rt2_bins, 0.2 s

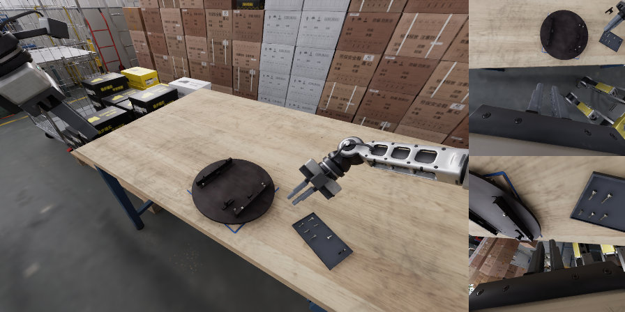R 418 -270 97, -5 69 -72, -78 -47 -40, 11. L 477 185 370, 18 -29 -94, -85 -52 0, 16. Base. Head -13 40. Camera 123 -19 553, 75 -17 -64, -22 -97 0

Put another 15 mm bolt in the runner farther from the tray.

0 117 111 126 133 153 114 229 128 128 128 128 128 128 218 128 128 128 128 128
